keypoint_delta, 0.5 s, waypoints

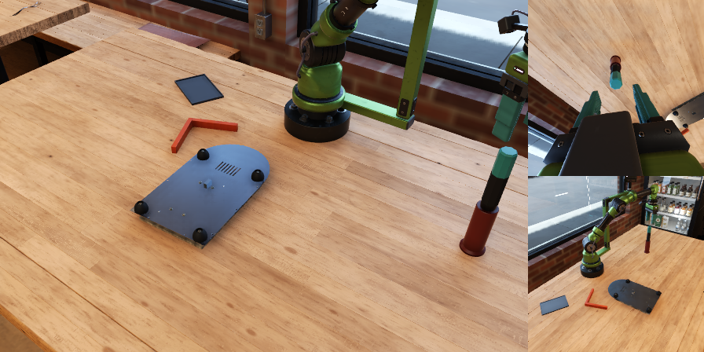R 402 438 660, 0 100 0, -89 0 -45, 60. Camera 720, 0 63 77, 100 0 0

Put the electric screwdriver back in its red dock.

done
